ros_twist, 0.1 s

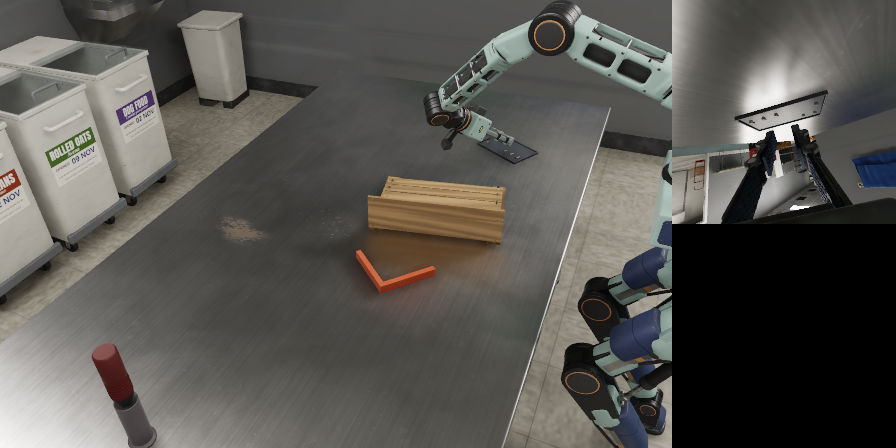R 499 -256 52, -46 -70 -55, 84 -55 0, 28. Base. Camera 192 1237 859, 41 -70 -59, -88 -46 -6

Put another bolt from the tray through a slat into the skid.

twist: {linear: {x: 0.039, y: -0.131, z: -0.029}, angular: {x: -0.37, y: 0.20, z: -0.05}}
gripper: {position: 0.028}
cmd_vel: {linear: {x: 0.000, y: 0.000}, angular: {z: 0.00}}
